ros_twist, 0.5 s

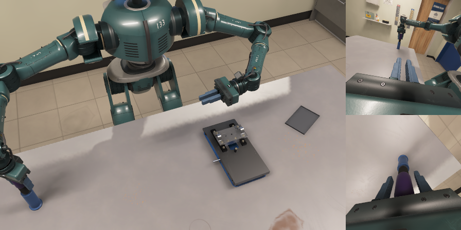R 451 -554 153, -5 5 -100, -63 -78 -1, 56. L 388 134 248, 4 -99 -9, -100 -4 0, 13. Base. Camera 1119 -256 1091, -62 23 -75, 35 94 0

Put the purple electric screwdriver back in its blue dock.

right_twist: {linear: {x: -0.002, y: -0.001, z: 0.129}, angular: {x: 0.00, y: 0.00, z: 0.00}}
right_gripper: {position: 0.056}
left_twist: {linear: {x: 0.000, y: 0.000, z: 0.000}, angular: {x: 0.00, y: 0.00, z: 0.00}}
left_gripper: {position: 0.013}
cmd_vel: {linear: {x: 0.000, y: 0.000}, angular: {z: 0.000}}
